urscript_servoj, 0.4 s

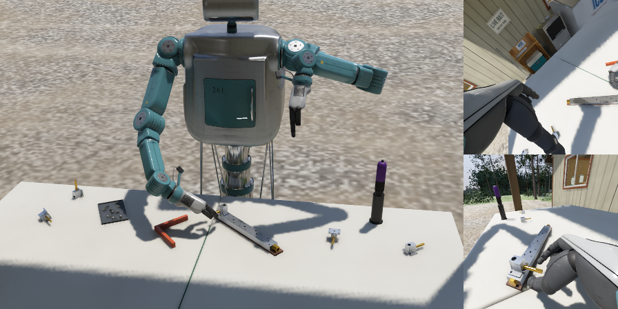R joints 44 13 -57 45 104 -58 -39, 440 -17 805, -53 44 -72, 64 77 1, 18, tips 15 23 124, 16 70 125, 7 44 74. L joints 61 70 -41 142 63 -93 62, 385 268 1129, -1 0 -100, -100 0 1, 72, tips 15 12 123, 16 -106 124, 6 -43 74. Torso joints 379. Base. Camera 2077 370 1841, -89 -17 -43, -17 98 -2
servoj([0.7760, 0.2256, -0.9864, 0.7837, 1.8217, -1.0178, -0.6760]) # right
rq_move(206) # right
set_thumb([0.015, 0.023, 0.124]) # right
set_index([0.016, 0.070, 0.125]) # right
set_middle([0.007, 0.044, 0.074]) # right
servoj([1.0731, 1.2187, -0.7234, 2.4851, 1.0968, -1.6286, 1.0852]) # left
rq_move(64) # left
set_thumb([0.015, 0.012, 0.123]) # left
set_index([0.016, -0.106, 0.124]) # left
set_middle([0.006, -0.043, 0.074]) # left
set_torso([0.379])
set_base([0.000, 0.000, 0.0000])

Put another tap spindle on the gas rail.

servoj([0.7774, 0.2492, -0.9909, 0.8395, 1.8116, -1.0155, -0.6320]) # right
rq_move(205) # right
set_thumb([0.016, 0.024, 0.124]) # right
servoj([1.0236, 1.2495, -0.7308, 2.4906, 1.0522, -1.5913, 1.1344]) # left
rq_move(105) # left
set_thumb([0.015, -0.001, 0.126]) # left
set_index([0.016, -0.092, 0.127]) # left
set_middle([0.006, -0.043, 0.072]) # left
